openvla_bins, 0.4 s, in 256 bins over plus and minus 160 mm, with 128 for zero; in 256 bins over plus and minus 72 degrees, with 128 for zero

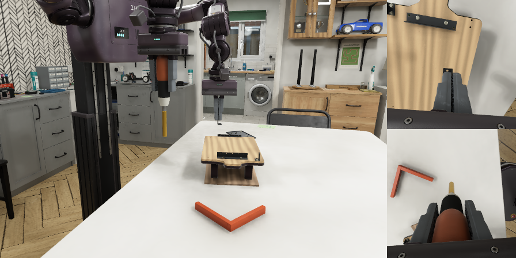R -72 -103 668, -1 97 24, -92 -10 38, 34. L 82 -42 924, -1 97 25, -100 -1 1, 1. Base. Camera 395, 1 -97 -25

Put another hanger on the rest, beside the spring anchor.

128 128 128 128 128 128 1 128 128 128 128 128 128 0 120 112 119
